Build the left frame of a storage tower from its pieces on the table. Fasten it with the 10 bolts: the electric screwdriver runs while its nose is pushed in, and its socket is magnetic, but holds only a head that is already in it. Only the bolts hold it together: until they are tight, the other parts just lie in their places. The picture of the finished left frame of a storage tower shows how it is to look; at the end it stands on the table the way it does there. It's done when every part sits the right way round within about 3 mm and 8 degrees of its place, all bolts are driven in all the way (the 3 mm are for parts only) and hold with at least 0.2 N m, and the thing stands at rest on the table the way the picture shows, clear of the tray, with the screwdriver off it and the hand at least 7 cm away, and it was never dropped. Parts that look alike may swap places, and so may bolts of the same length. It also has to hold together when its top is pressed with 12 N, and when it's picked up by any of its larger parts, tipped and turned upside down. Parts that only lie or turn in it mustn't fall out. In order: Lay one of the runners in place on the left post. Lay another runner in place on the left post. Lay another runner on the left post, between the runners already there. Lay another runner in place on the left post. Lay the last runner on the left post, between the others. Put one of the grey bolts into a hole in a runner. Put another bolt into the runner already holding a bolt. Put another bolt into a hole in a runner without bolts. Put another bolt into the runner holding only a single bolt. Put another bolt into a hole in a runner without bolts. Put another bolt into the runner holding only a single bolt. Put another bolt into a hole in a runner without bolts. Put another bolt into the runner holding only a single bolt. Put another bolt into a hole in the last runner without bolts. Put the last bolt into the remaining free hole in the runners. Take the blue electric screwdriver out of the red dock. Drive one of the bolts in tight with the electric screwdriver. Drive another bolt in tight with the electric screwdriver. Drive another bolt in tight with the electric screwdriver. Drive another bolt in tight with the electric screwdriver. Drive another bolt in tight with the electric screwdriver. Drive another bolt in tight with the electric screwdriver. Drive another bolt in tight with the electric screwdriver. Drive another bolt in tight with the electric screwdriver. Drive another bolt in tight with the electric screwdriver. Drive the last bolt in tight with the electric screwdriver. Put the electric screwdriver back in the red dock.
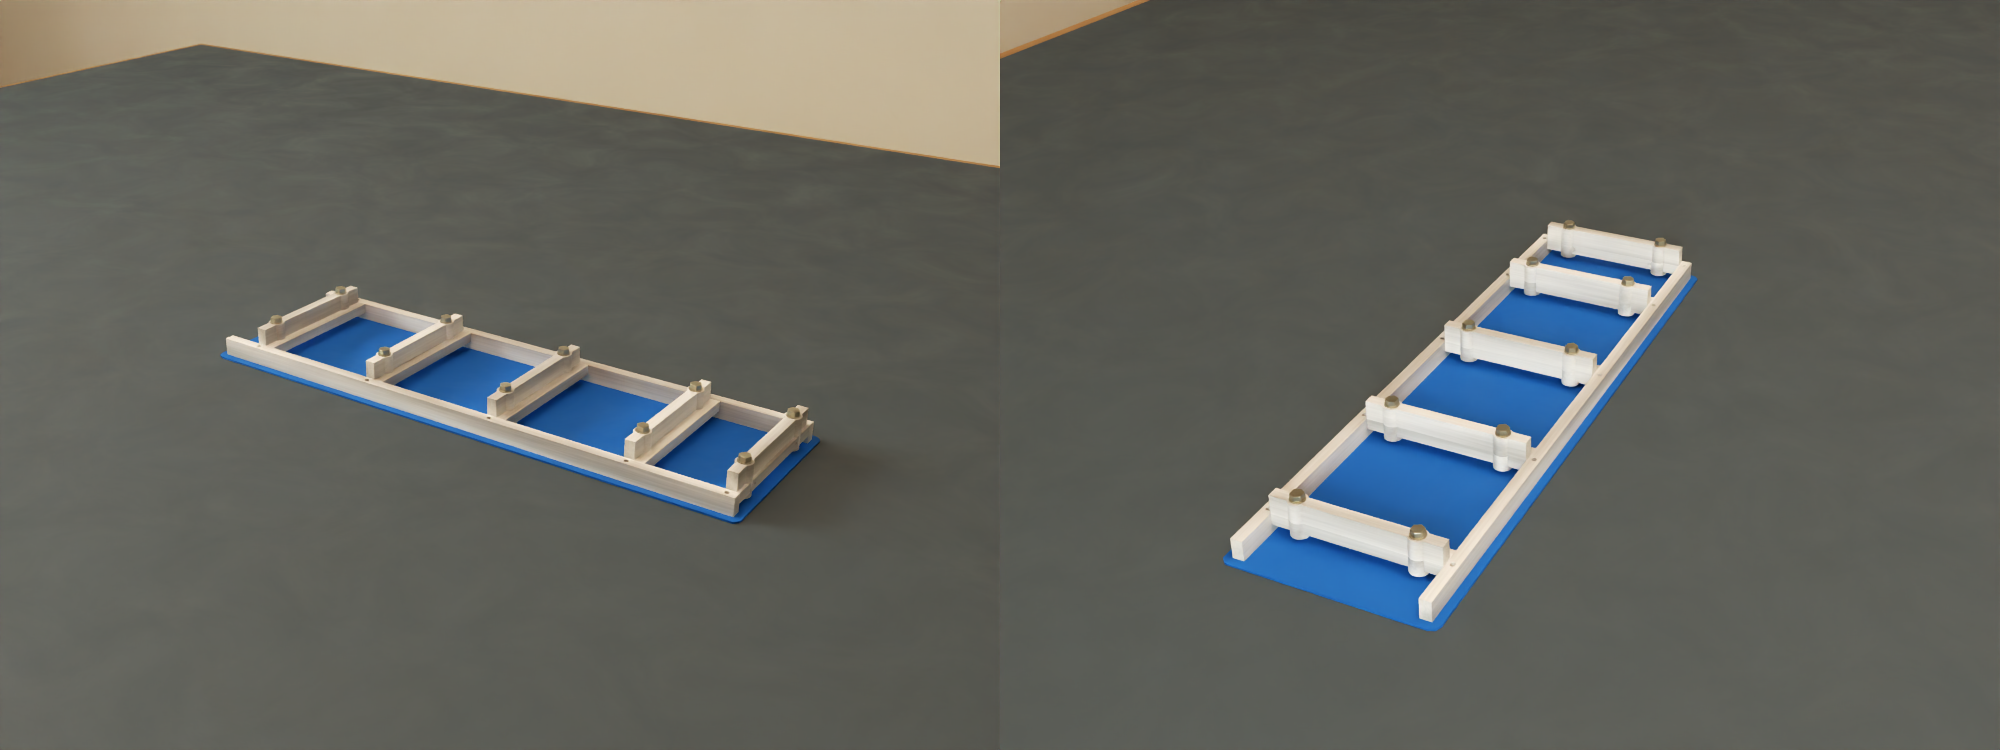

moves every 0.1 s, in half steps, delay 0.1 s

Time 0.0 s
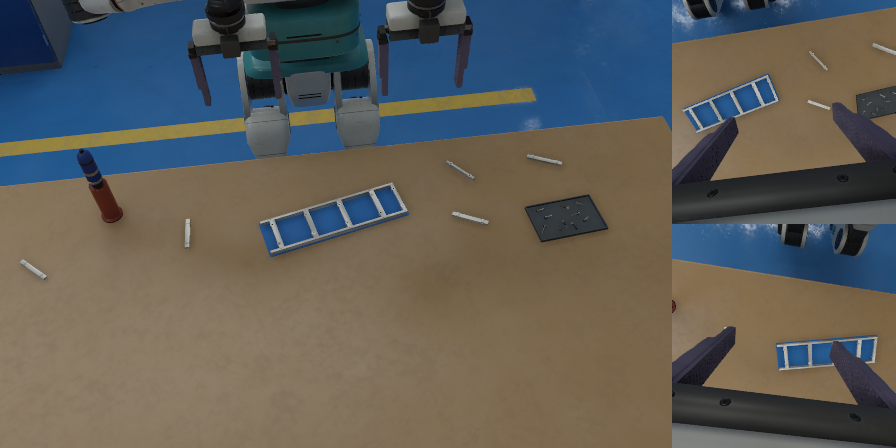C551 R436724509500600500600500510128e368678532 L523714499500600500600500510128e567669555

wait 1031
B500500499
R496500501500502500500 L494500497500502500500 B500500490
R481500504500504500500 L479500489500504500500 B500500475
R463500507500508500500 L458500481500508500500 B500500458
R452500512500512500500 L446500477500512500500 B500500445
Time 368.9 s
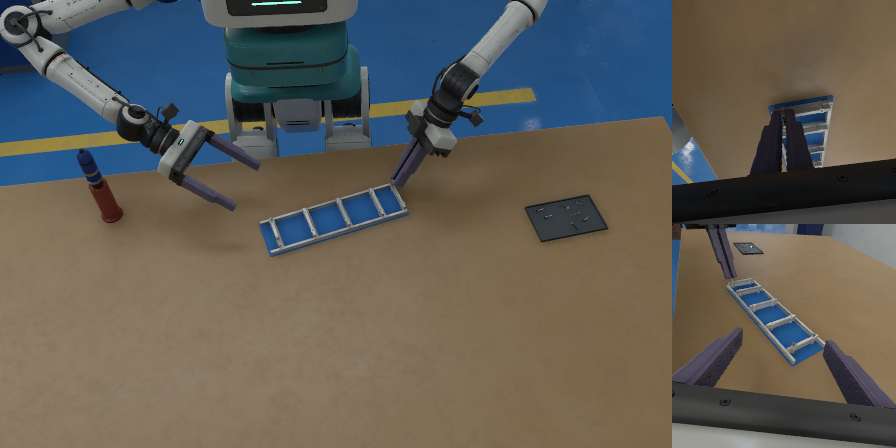C551 R433768490585542468464500407109e321708552 L513784502454586480533496406006e591701569

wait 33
L500502500
L500504500
L500506498
L500506498
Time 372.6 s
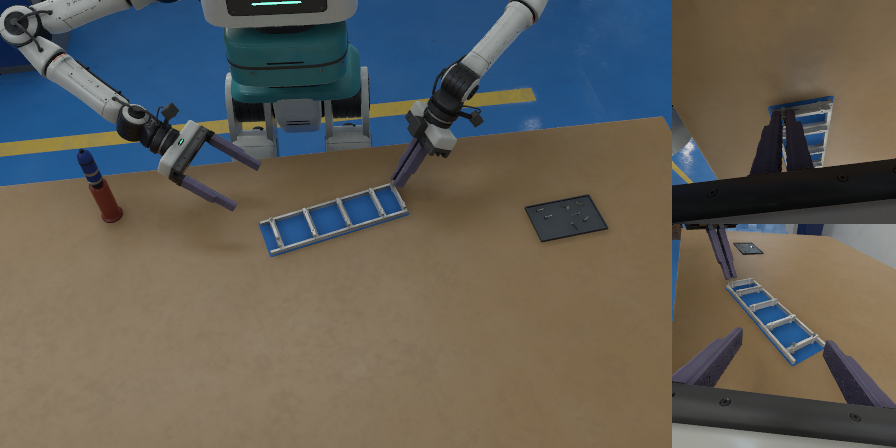C551 R433768490585542468464500407109e321708552 L513784502454586480533496406006e591701569

L502506500
L502506502
hold
L500502502
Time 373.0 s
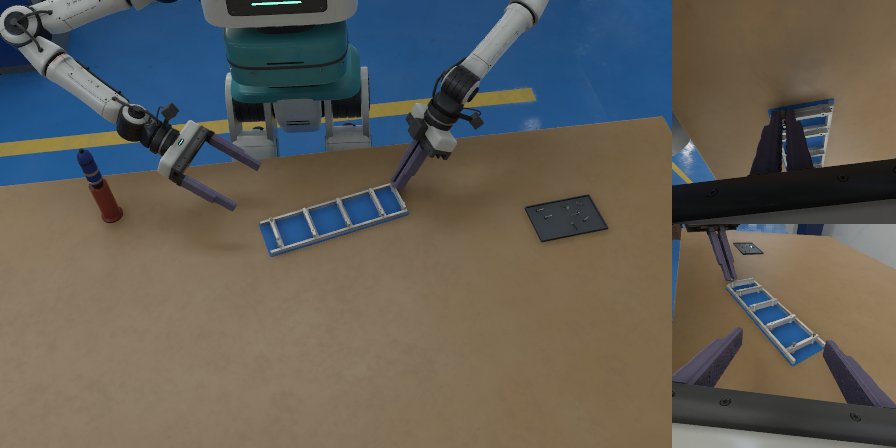C551 R433768490585542468464500407109e321708552 L513785502454586480533496406006e591702569

hold
L500502504
L498502504
L498502502
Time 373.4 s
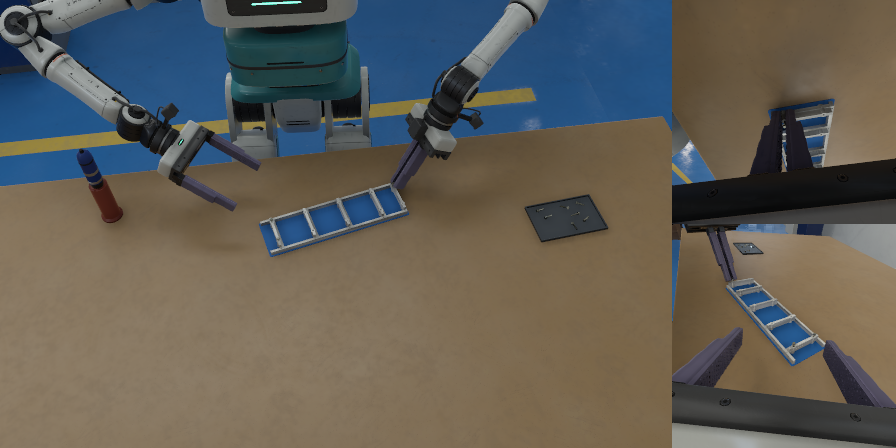C551 R433768490585542468464500407109e321708552 L513785502454586480533495406006e591702569

L496502500
L498502500
hold
hold
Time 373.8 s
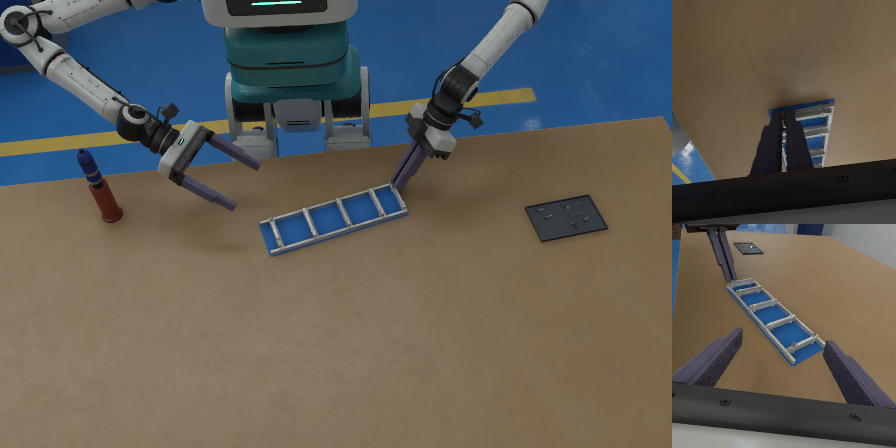C551 R433768490585542468464500407109e321708552 L513785502454586480533496406006e591702569

hold
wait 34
L498500500500500500515
L498500500500500500508
L498498498
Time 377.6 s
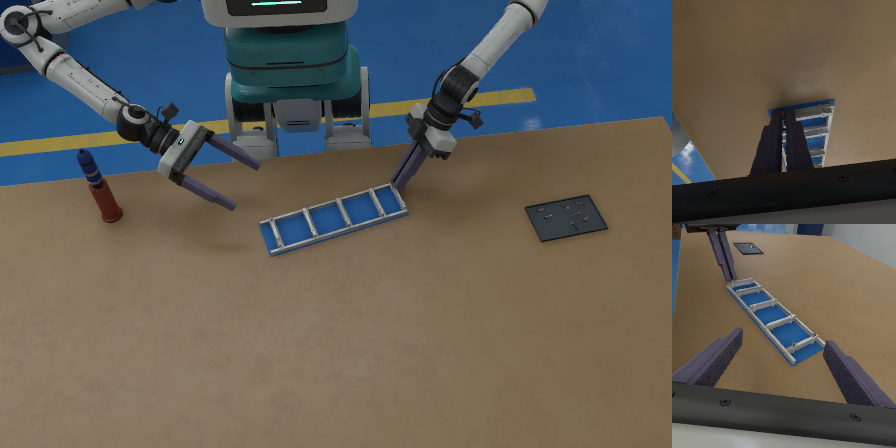C551 R433768490585542468464500407109e321708552 L513785502454586480533496406006e591702569

hold
L500498500
L502498500
hold
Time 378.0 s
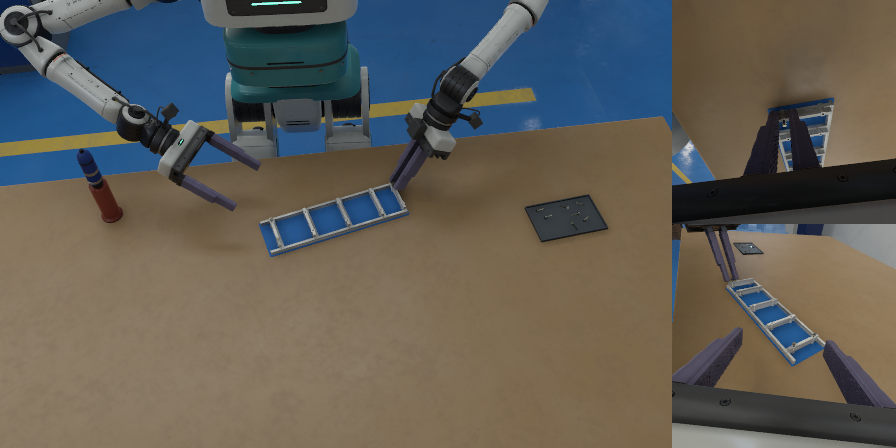C551 R433768490585542468464500407109e320708552 L512785502454586480533496406014e591702569

hold
hold
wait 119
L500492500
L500484502
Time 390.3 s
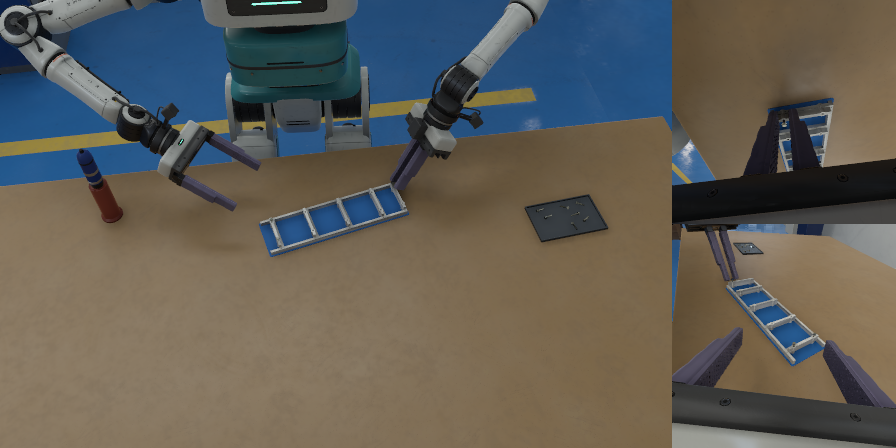C551 R433768490585542468464500407109e321708552 L513785502454586480533496406014e591702569

L502476502500502500500
L502470500498504500500
L511474495495512495500
L523486493491524489500
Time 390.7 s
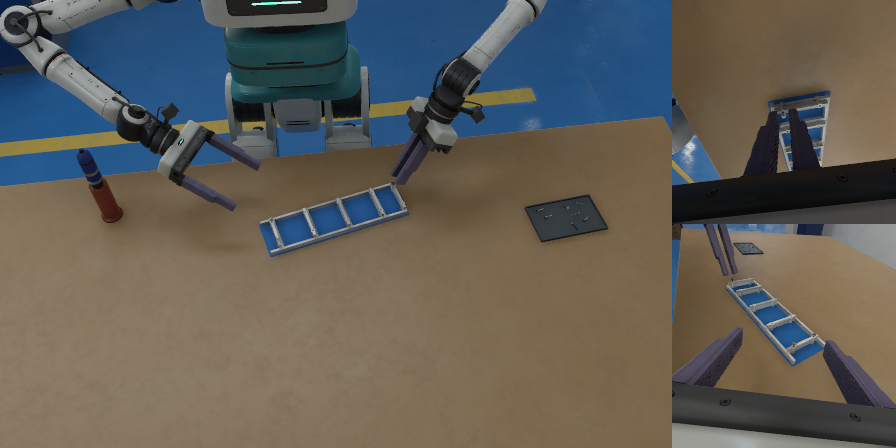C551 R433768490585542468464500407109e321708552 L513780502454586480531495405014e591699570

L538498489486538484500
L550506488482548480500
L556508485481556477500
L555508483481560475500
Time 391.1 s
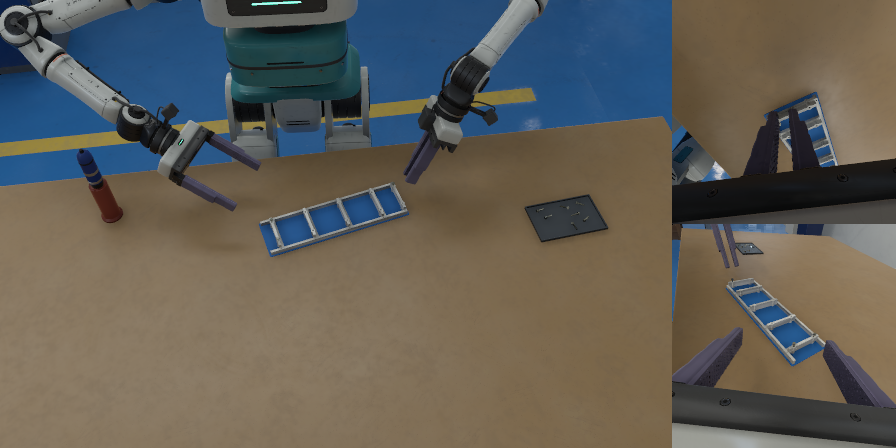C551 R433768490585542468464500407109e321708552 L523779500460590484498481402014e591699570

L555508483481562475500
L556508485483562478500
L556506485485562478500
L558506485487564478500
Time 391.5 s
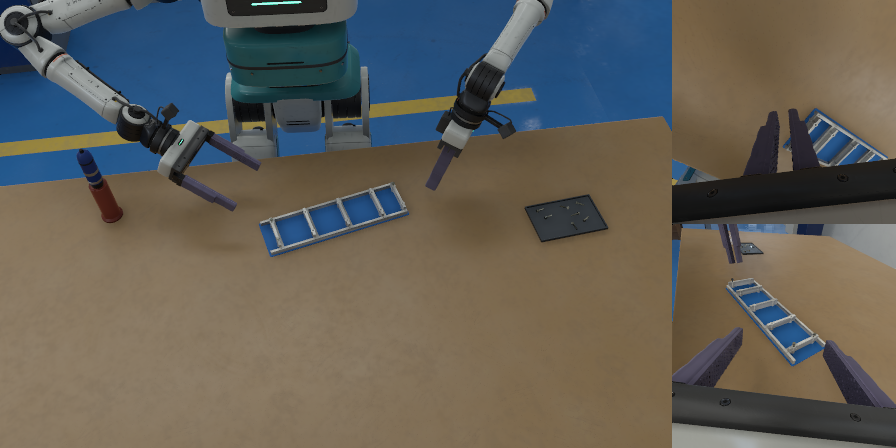C551 R433768490585542468464500407109e321708552 L533780497468594488456474414014e591700569

L560506485489564478500e500502488
L562504486490564481500
L563502482490564481500
L563502482492564481500
